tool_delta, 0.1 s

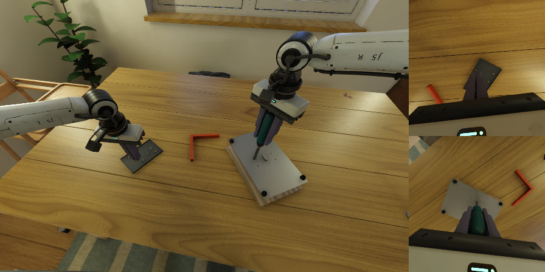R 184 403 341, 1 100 -1, -62 1 79, 31. L -254 523 348, 1 100 7, -99 0 12, 2. Base. Camera 1352, 0 76 65, 100 0 0

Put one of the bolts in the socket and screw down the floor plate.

R499499502499500500470 L502473494499501483499
